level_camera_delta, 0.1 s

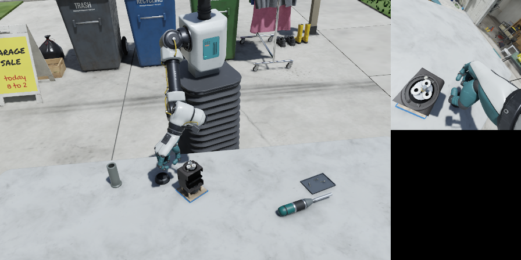R -146 872 982, 7 100 -7, -76 1 -65, 10, tips 18 29 106, 18 65 108, 6 43 74, -10 40 66, -21 39 60. Base. Camera 1750, -3 58 81, 100 6 0

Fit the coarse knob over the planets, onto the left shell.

R478534495506506506500t500500500i500500500m500500500r500500500l500500499 B500500500
